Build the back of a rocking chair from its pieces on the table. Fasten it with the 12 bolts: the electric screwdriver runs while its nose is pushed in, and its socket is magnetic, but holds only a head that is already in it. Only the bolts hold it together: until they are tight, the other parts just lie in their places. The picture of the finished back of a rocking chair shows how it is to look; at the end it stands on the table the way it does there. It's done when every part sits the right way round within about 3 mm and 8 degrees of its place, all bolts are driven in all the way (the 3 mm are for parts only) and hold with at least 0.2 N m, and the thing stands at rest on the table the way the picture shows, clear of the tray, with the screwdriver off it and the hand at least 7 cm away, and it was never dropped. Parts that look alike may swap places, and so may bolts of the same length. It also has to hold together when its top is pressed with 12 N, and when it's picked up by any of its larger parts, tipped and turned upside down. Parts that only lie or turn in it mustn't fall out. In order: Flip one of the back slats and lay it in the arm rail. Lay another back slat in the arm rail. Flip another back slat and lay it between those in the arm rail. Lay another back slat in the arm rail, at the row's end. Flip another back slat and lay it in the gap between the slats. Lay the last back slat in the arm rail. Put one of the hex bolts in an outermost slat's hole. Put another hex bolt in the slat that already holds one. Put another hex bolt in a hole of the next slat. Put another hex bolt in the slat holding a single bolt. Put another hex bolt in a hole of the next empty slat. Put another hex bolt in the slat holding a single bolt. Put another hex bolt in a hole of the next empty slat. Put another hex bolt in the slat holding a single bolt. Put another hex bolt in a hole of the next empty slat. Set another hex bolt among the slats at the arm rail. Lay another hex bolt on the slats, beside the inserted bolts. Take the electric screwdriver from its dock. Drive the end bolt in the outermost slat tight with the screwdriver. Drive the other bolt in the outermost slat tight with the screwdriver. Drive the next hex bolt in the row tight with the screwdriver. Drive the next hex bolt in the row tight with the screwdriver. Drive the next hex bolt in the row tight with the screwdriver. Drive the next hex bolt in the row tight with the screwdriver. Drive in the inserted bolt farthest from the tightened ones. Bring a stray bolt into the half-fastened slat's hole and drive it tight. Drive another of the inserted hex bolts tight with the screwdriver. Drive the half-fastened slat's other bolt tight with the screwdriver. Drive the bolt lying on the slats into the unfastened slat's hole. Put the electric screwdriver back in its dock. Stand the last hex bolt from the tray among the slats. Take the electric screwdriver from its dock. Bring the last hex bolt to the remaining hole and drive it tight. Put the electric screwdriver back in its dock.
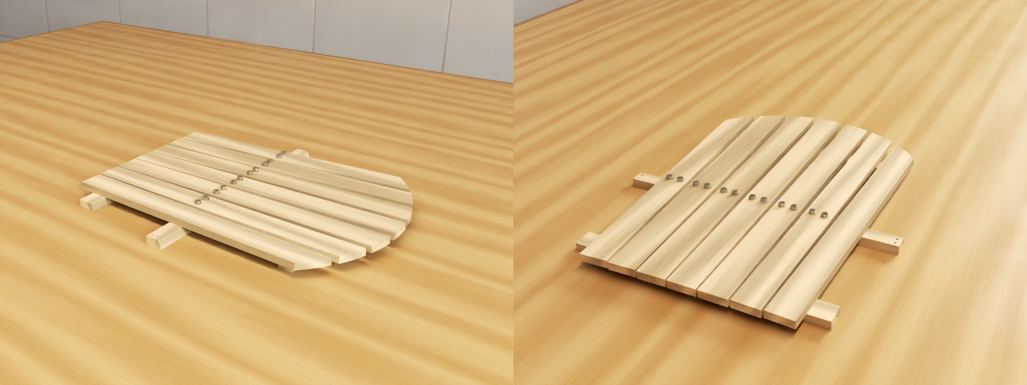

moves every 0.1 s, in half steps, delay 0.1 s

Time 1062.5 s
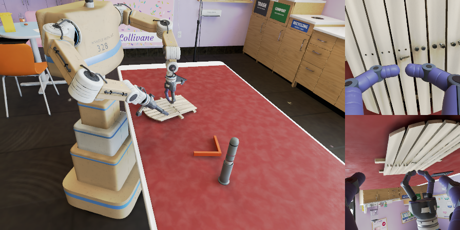C534 R491662511542565564428481566110t500436646i500563647e430592426 L506678550500600500551500414006t500512630i500489630e493582595

L499498504500412500500
L497498503502412500500
L498498501502414500500
L498498501500416500500
L498498501500416500500e497504497
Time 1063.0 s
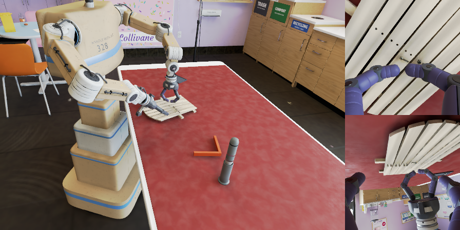C534 R491662511542565564428481566110t500436646i500563647e430592426 L507678550500600501595501470006t500512630i500489630e492587596

L497498503500412500500e497496495
L498496501500418498500
L497498503500426500500e499502498
L499498504500444500500
L501496504500460500500e501492496
